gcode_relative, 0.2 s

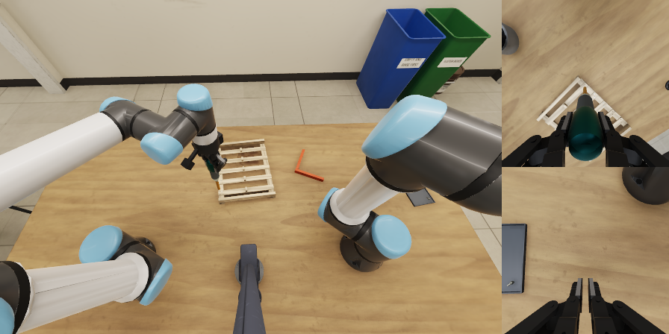R 329 -554 80, -31 -3 -95, -13 99 2, 8. L 311 115 238, -1 0 -100, 64 77 0, 37. Camera -91 -2 850, 53 -2 -85, -3 -100 0

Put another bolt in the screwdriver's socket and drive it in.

T1 G91 G1 X-13.8 Y-43.5 Z0.0 A1.0 B-5.7 C6.6 S9.0
T2 G91 G1 X-0.4 Y1.2 Z-5.6 A0.0 B0.0 C0.0 S27.3
